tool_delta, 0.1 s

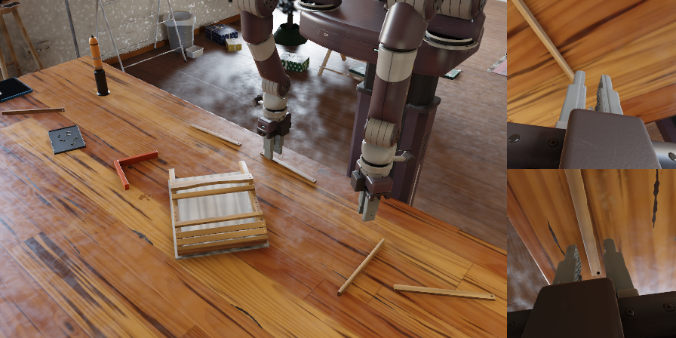R 63 793 1204, 0 100 0, -71 -1 -70, 30. L 268 733 856, 0 100 0, -20 0 98, 17. Base. Camera 825, 0 58 81, 100 0 0

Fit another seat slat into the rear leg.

R501499505500500500500 L500500500500500500500 B500500500
